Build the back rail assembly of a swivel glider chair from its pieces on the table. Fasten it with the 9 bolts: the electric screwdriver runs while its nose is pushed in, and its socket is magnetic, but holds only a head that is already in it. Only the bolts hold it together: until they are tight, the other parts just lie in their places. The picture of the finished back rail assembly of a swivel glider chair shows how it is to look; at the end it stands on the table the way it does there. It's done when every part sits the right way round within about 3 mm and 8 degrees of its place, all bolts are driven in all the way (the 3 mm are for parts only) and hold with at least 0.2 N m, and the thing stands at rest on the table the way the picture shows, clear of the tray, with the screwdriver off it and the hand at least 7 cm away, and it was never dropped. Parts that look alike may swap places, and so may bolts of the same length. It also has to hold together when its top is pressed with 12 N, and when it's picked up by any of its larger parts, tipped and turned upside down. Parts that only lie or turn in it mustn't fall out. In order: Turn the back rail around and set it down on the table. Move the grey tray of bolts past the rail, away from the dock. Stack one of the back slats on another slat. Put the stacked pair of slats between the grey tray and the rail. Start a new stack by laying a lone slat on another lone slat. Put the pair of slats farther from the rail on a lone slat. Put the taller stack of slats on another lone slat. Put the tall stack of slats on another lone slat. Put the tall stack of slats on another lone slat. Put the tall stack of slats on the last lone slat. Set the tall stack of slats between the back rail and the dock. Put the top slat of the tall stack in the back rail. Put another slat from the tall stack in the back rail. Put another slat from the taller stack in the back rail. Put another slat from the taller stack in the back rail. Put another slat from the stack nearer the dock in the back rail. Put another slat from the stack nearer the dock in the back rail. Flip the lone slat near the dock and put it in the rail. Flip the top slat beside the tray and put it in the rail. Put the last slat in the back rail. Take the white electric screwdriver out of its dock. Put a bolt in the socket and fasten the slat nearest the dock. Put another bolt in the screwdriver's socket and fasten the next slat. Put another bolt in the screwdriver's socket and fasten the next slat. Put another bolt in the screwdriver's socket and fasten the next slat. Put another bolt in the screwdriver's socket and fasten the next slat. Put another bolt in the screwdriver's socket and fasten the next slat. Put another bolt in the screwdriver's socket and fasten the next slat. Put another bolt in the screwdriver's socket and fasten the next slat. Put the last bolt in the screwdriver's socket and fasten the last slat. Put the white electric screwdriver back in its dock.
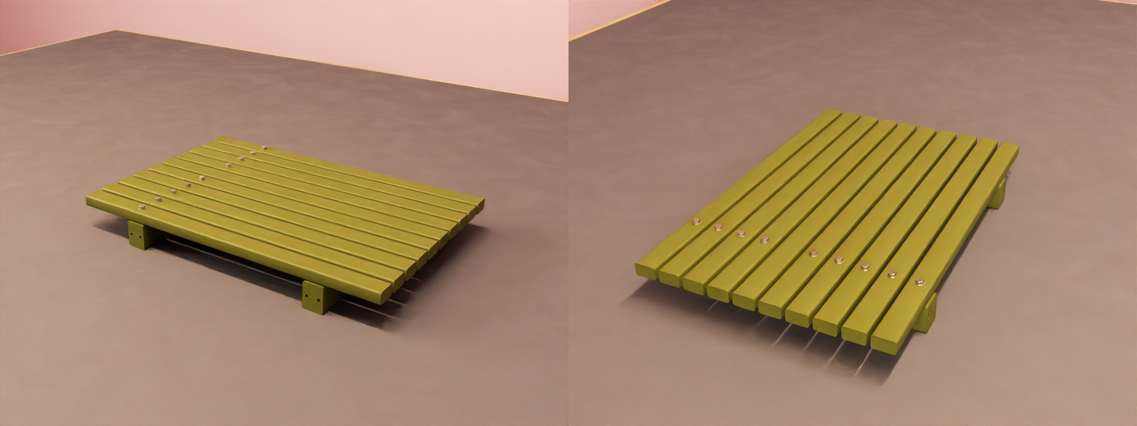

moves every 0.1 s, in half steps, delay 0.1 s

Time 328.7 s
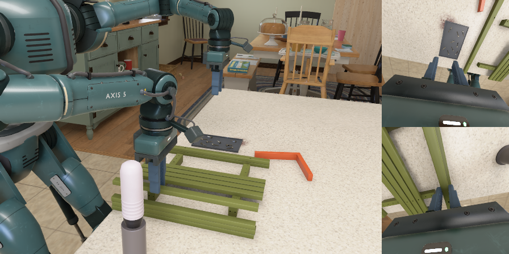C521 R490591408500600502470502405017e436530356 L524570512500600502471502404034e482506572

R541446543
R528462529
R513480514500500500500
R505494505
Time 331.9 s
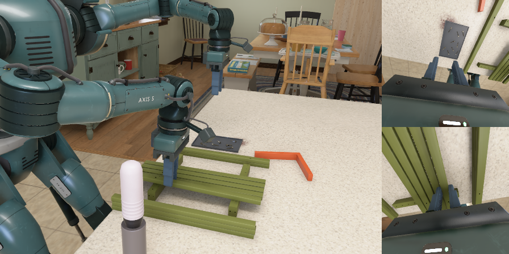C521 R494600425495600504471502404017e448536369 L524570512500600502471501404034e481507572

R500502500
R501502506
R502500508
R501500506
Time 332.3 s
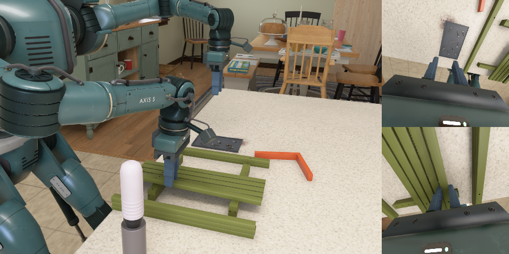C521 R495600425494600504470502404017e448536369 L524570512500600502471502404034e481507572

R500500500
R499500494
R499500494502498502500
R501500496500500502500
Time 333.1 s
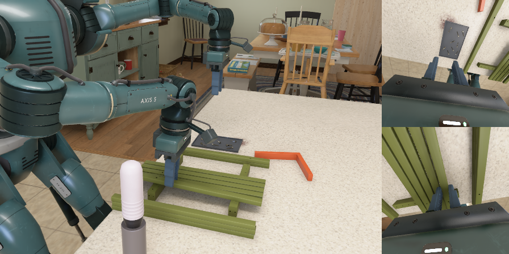C521 R495600425493600504471502404017e448536370 L524570512500600502471501404034e481507572

R500500500
hold
R498502500
hold
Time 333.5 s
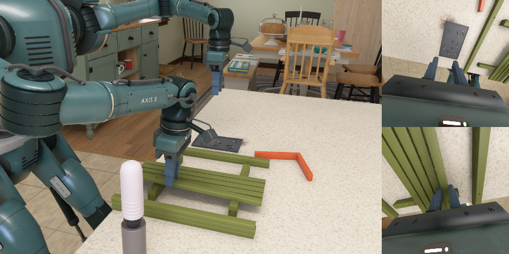C521 R495600425493600504471502404017e448536370 L524570512500600502471502404034e481507572

R498502500500500502514
R498500500500500502504
hold
hold
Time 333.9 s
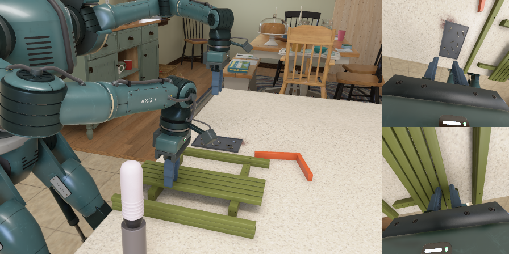C521 R495600425493600504471502404021e448536370 L524570512500600502471501404034e481507572

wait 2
R500498500500500500504
R500494500
R505482497499500496527e499482496
R515466493497500486500
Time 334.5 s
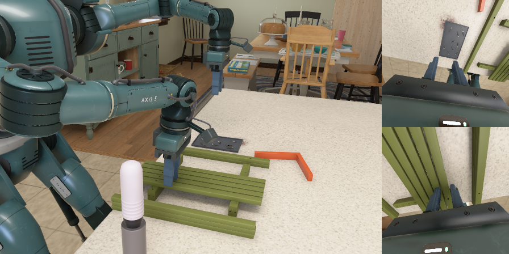C521 R495599425493600504471502404029e448536370 L524570512500600502471501404034e481507572

R526450487493500477533
R535440481489500467500
R537442478489500465500
R527458484493500473500
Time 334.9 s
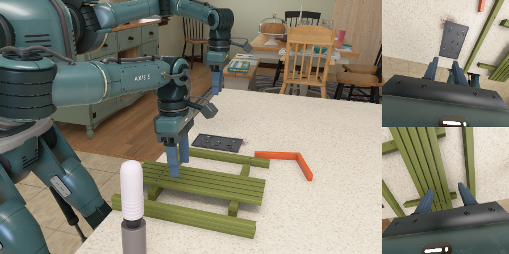C521 R501588422513599498471502404065e447529367 L524570512500600502471501404034e482507572

R518474490495500485500
R509490496497500495500
R502498500
hold
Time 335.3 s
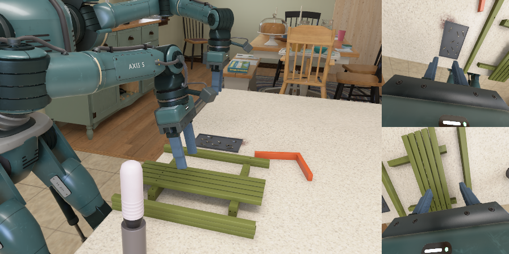C521 R504583420523597495471502404066e446526365 L524570512500600502471501404034e482507572

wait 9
R500500498500500500482
R488492490503500504500
R474482481504500511471
R455468468506500521500
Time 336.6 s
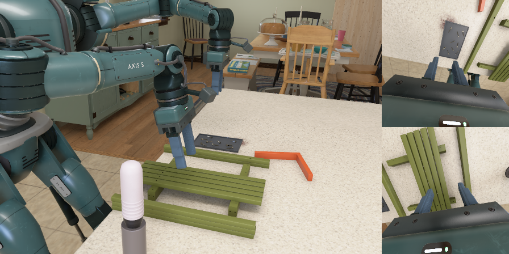C521 R503582419522598496471502404056e445526364 L524570512500600502471501404034e482507572

R442458456508500529500
R449462461507500525500e470478473
R464472474506500519500 Le500500500
R481488487e490492492
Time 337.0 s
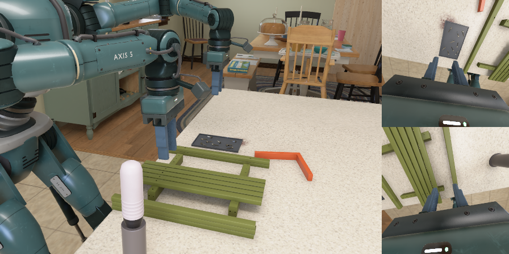C521 R494576412507600500471502404036e439522358 L524570512500600502471501404034e482506572

R493496495 Le498506500
Re500492500
hold
hold
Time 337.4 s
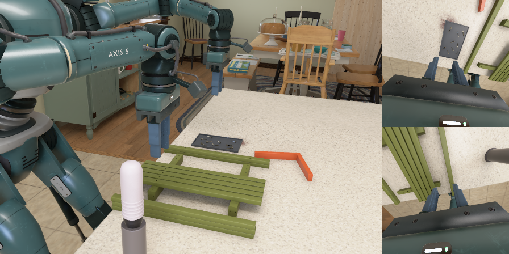C521 R490573410500600502471502404036e437521356 L524570512500600502471502404034e482506572

hold
hold
hold
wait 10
R500508498500500500497
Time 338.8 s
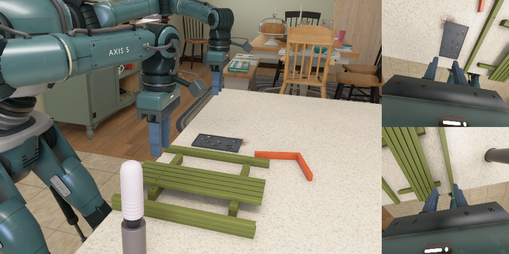C521 R490573410500600502471502404036e437521357 L524570512500600502471501404034e482506572

R499524494500500500507
R496546489500500502497
R493572485
R493588483
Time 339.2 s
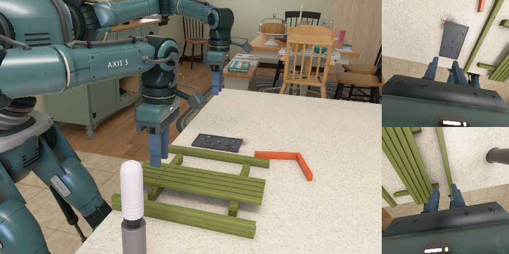C521 R490580408500600502471502404030e436523356 L524570512500600502471501404034e482506572

R493590485
R494578491
R497558496
R498536498e500510500
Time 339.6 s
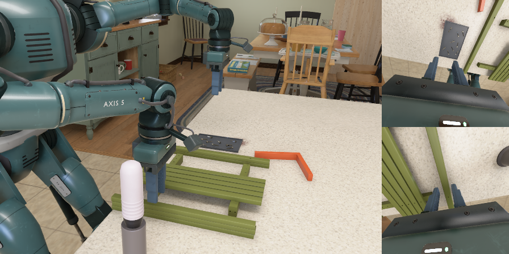C521 R488599405499600502471502404030e434532355 L524570512500600502471501404034e482506572

R500520500
R500508500
R500504500
R498504500
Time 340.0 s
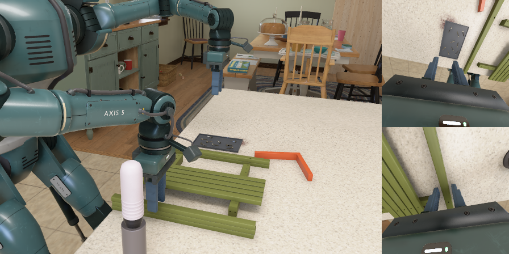C521 R488603405500600502471502404030e434534355 L524570512500600502471502404034e481507572

hold
hold
R500500500500500500470
hold
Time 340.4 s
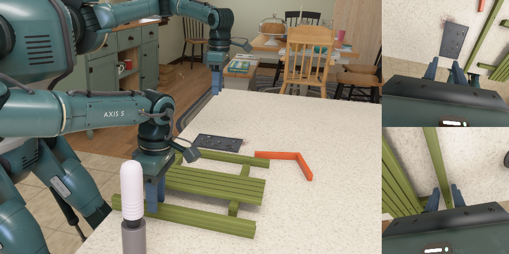C521 R488603405500600502471502404030e434534355 L524570512500600502471501404034e481507572

hold
hold
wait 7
R500498500
R500492500
